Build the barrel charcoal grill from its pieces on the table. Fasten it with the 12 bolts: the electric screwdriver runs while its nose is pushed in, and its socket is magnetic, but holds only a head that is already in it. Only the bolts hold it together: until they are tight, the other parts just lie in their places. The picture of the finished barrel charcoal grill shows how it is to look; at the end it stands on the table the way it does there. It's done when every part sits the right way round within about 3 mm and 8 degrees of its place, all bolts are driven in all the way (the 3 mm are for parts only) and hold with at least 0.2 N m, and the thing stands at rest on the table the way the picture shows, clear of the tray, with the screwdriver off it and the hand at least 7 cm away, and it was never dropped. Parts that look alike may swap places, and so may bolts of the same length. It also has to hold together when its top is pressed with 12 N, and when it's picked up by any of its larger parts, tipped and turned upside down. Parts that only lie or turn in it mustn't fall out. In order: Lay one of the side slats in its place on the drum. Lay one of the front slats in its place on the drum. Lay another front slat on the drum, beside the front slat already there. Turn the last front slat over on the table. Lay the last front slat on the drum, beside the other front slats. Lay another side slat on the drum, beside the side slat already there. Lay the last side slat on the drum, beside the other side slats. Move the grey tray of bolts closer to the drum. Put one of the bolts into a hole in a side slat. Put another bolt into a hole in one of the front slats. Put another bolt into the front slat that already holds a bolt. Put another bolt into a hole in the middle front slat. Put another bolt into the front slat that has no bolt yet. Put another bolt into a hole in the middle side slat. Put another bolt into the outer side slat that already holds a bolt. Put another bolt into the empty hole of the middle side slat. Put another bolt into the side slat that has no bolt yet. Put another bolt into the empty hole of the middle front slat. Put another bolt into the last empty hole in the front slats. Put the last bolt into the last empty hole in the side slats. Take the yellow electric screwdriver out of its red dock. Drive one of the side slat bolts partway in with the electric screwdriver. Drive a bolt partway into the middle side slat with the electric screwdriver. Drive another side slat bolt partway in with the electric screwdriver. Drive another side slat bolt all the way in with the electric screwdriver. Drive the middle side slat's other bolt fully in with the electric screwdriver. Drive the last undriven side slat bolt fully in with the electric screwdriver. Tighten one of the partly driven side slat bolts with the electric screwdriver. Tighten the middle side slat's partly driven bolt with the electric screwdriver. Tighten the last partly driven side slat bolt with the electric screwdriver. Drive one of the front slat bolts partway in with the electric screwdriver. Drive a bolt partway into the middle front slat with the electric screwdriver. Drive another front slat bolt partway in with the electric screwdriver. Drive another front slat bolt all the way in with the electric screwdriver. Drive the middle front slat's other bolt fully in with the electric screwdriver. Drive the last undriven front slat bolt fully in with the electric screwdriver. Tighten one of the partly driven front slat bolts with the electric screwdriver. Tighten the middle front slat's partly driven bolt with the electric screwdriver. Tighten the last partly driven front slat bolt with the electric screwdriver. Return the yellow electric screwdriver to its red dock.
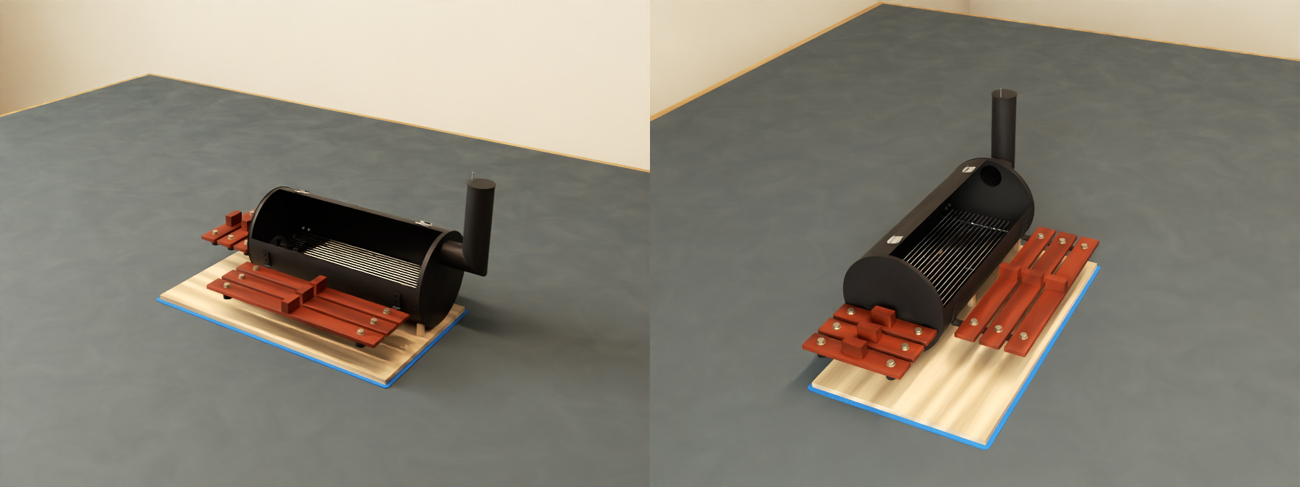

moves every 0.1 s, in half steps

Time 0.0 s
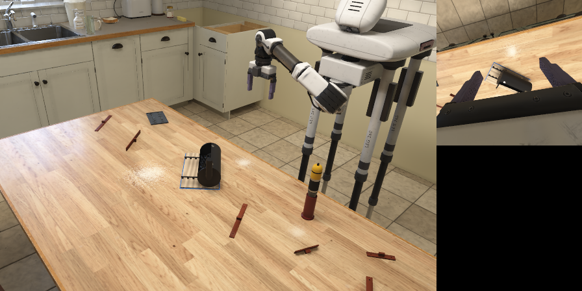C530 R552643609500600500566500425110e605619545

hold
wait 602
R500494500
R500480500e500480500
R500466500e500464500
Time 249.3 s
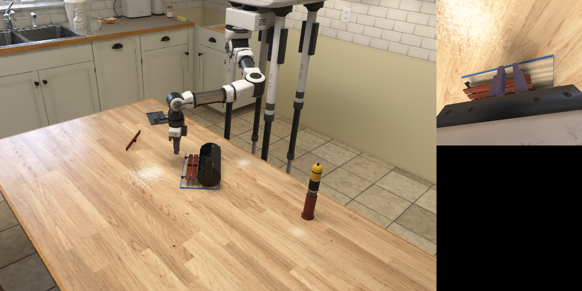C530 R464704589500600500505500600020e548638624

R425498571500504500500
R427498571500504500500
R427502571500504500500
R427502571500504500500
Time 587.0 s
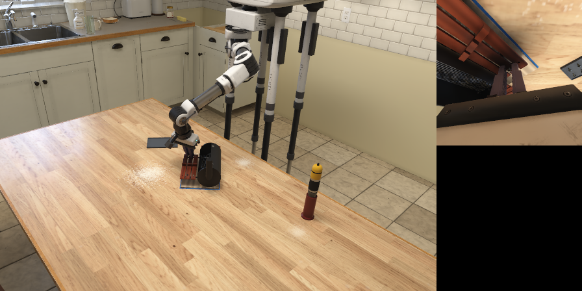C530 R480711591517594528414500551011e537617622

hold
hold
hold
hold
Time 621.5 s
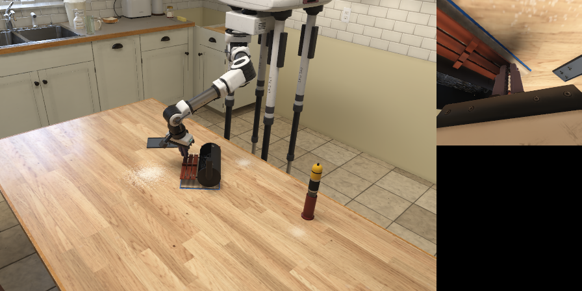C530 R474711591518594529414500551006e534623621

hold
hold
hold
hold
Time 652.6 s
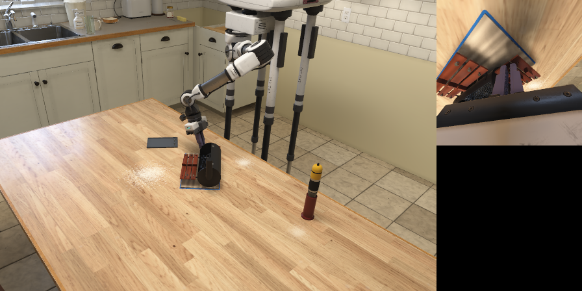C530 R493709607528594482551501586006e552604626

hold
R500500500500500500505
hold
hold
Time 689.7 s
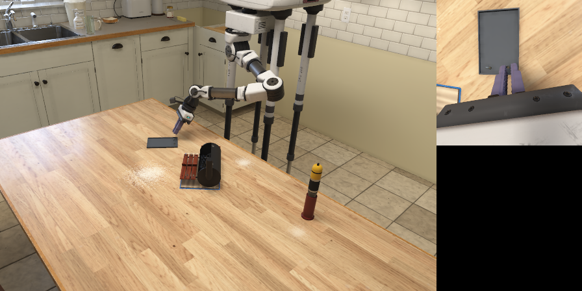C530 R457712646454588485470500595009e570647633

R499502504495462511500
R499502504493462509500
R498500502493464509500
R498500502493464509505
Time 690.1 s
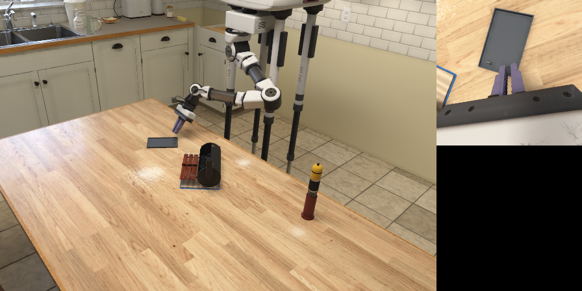C530 R457712647454583467442500582009e569660637

R499502504493464507500
R499502504493462507500e454526490
R499502504493462507500e421454444
R499502504491464505497e397412426
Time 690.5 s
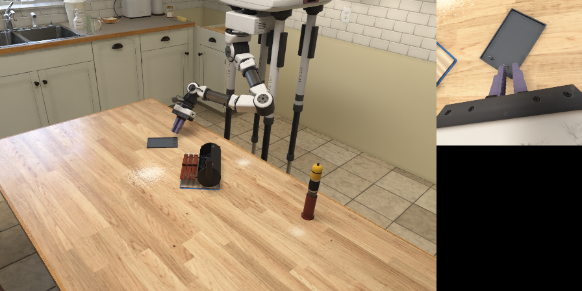C530 R456713648461578452422500563014e559663634

R498498500491464505500e393430446
R498500502491462505500e406476475
R499502504491462505500e412500490
R499502504490462503500e410498495
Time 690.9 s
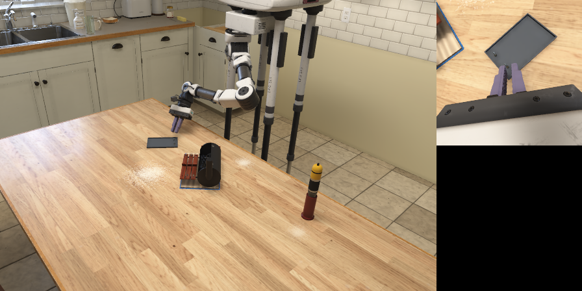C530 R456712648471573439410500543011e539654626

R500504502490462503500e409494497
R498502502490462501500e411492500
R499502504490462501500e410486505
R499504504490464501500e394452505
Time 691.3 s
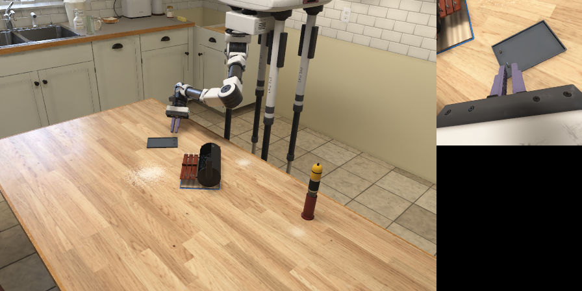C530 R456713649491567427401500513011e520652626

R499506504490464499500e382426509
R498502502490468499500e397432517
R498504502492474499500e432460518
R500506500496484501500e461484512
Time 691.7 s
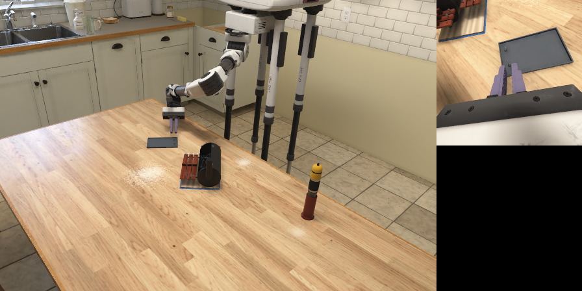C530 R455714649506562422400500492011e499640629

R500504500500492500500
hold
hold
hold
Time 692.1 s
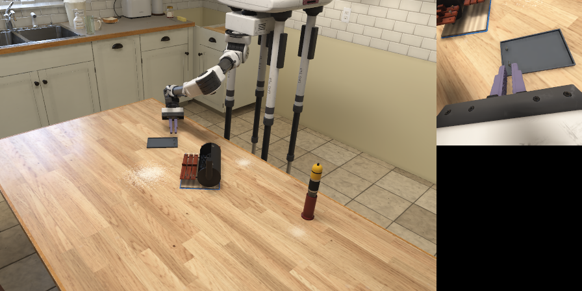C530 R455714649511562422401500487011e497639629

hold
hold
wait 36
R501502496
R502506488
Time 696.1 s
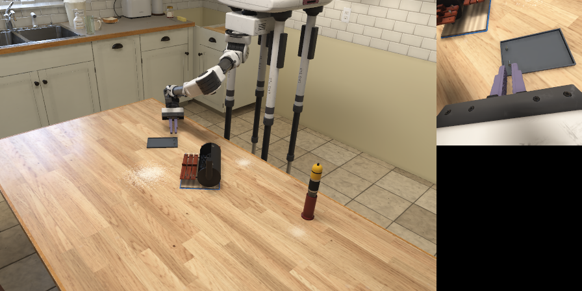C530 R455715649510562422401500487011e497639629

R503512477500498500500
R502516471
R500516474500498500500
R500514484
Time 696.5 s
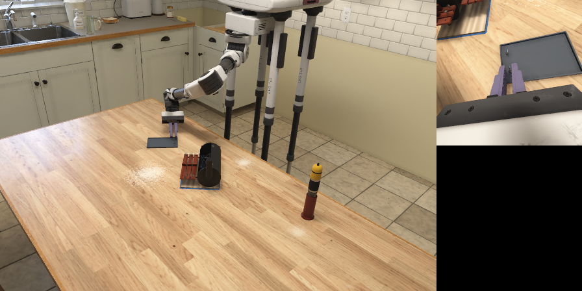C530 R456718644512562422401500485011e500639628

R501512494
R502508500
R500504500
hold
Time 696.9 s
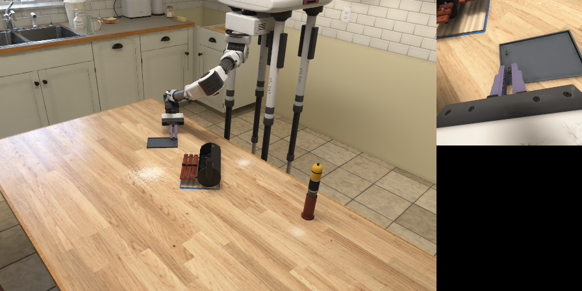C530 R456719643512562422401500485011e500640628

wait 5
R502502500
R502502500500500500497
hold
hold
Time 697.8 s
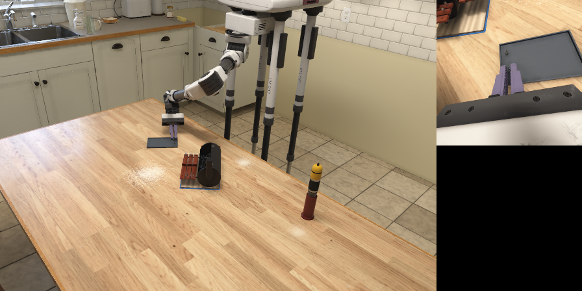C530 R456719643512561422401500485007e500640628

R500502500500500500497
hold
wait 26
R500498500
R500486500
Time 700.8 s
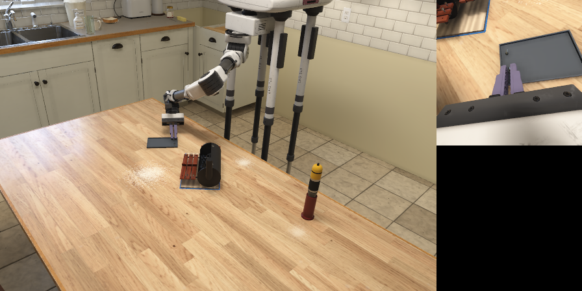C530 R456719643512561422401500485006e500640628

R504466497502506500500
R509446495508516501500
R515444490512526500500
R518458485516532500500
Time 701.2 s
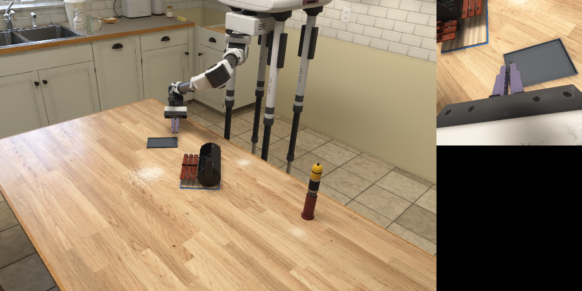C530 R458709642501566425400500499006e507630625

R518476483516536500500
R520484483516536500500
R520486483516536498500e584430494
R520488483518534495500
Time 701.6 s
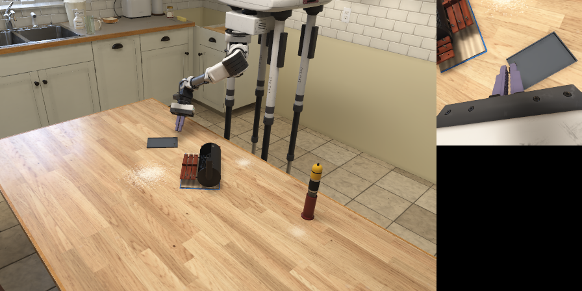C530 R462705638483575436403500526006e525615622

R520492483517534494500
R522496483515536494500
R522494483515536494500e600462518
R522494483515536492500e608486521
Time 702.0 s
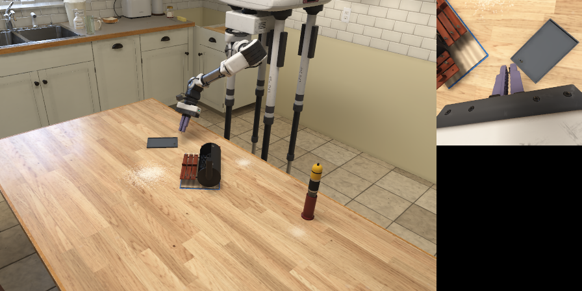C530 R467704635474582449412501547006e544603625

R522494483515536492500e604496524
R520494481513534492500e590496524
R520496481513534490500e574498524
R522498481512536488500e560494524
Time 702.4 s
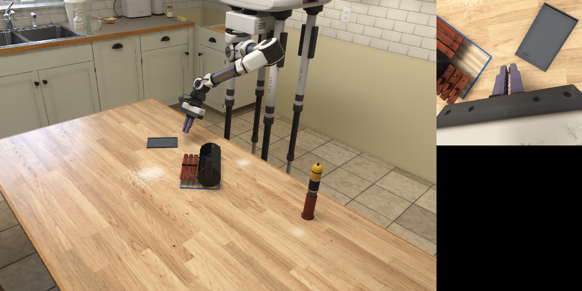C530 R472703631468589467429500570006e563603630

R522498483510536486500e547492522
R522498483510536486500e537496517
R522500481510536486500e532502514
R522500481508536487500e520498509
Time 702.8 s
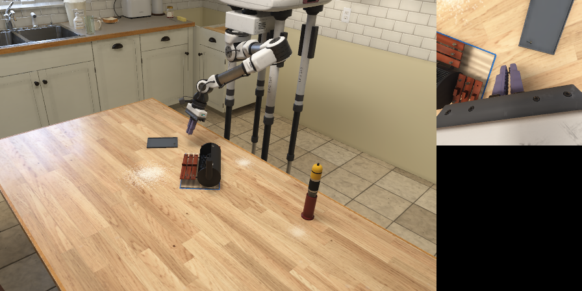C530 R476703627470594482449500586006e571602634

R520500483508536487500e515506506
R520498483506536485500e508504503
R522500483506536485500
R522500483504536483500
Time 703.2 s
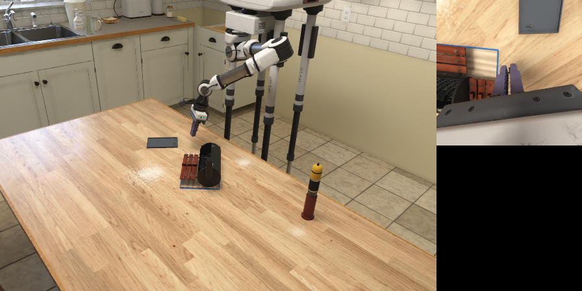C530 R481702623477597494473500596006e573602635

R522500483504536483500
R522500483501536482500
R520500483502536484500
R520500483500536484500
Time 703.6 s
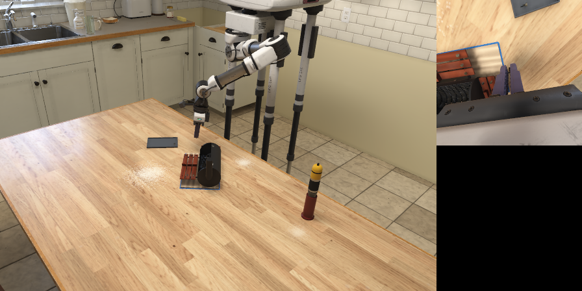C530 R485702620487599499496500600006e570600634

R520502483500534484500
R520502483497534482500
R520502483495536482500
R520502483495536482500e485500494
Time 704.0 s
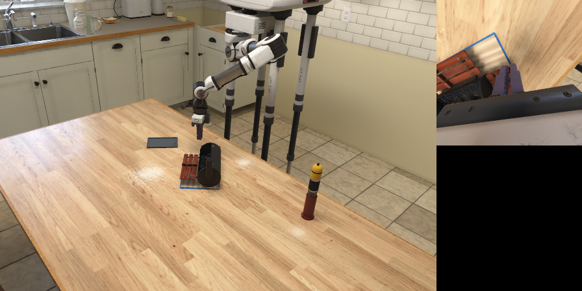C530 R490703616501600499526501597006e566599632

R518502485496534484500e495518493
R516504486494534485500e499520494
R516504486494530487500
R511506490495522491500
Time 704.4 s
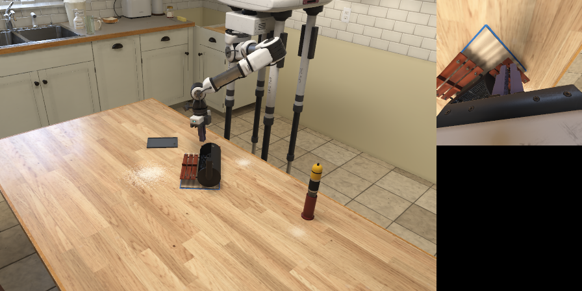C530 R493703613511599494547500588006e565602631

R507506495497514494500
hold
hold
hold
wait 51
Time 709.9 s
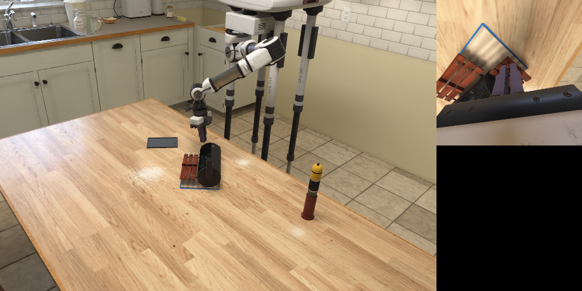C530 R494704613512599493551500586006e564601631

R500504500
R500510500
R498516500
R498518500
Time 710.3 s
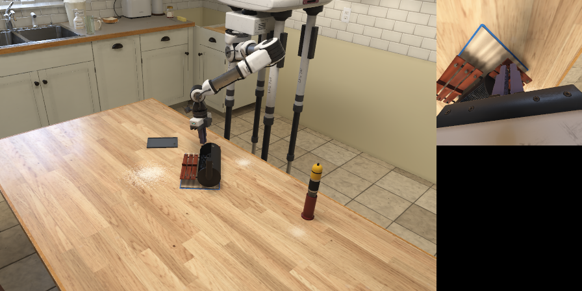C530 R493707613512599493551500586006e564602630

R500514500
R500510498
hold
R500504500
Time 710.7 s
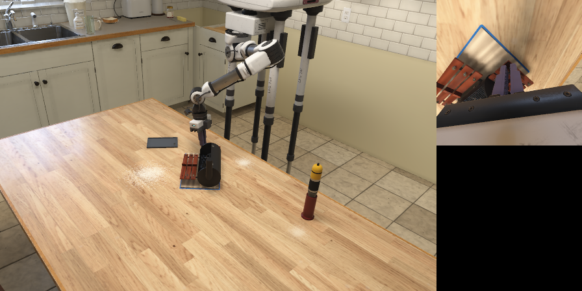C530 R493708613512599493551500586006e563604630

hold
R502502500
hold
R502502498
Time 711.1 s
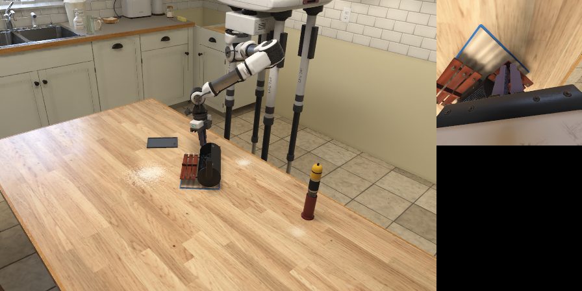C530 R494709613512599493551500586006e563604630

R500502498495500495500
R500502500490500485500
R498502502487500480500
R499502504486500476500
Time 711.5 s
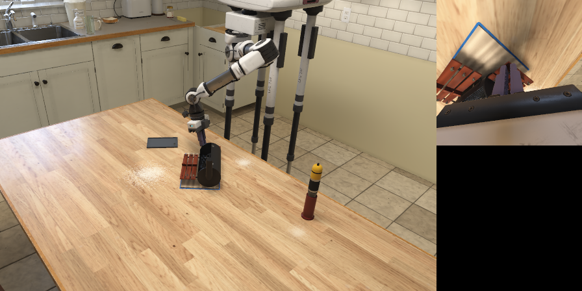C530 R494709613523596486551500586006e557603628

R498502502489500481500
hold
hold
hold
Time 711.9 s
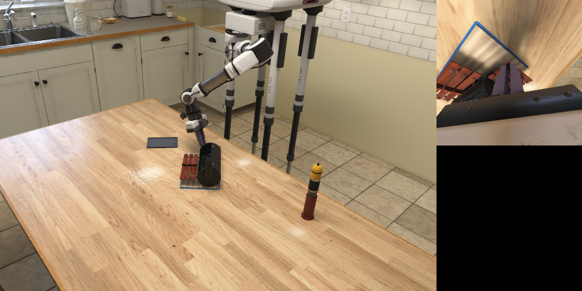C530 R493709613528594483551500586006e551602626

hold
hold
hold
R500500500500500500505
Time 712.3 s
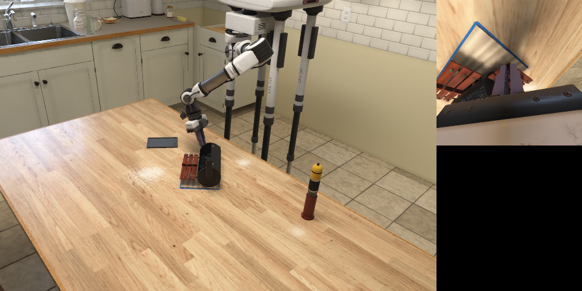C530 R493709613528594483551500586006e551602626

hold
hold
hold
hold
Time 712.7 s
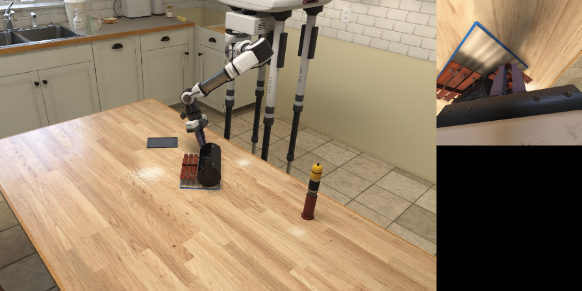C530 R493709613528594483551500586011e551602626

hold
hold
hold
hold
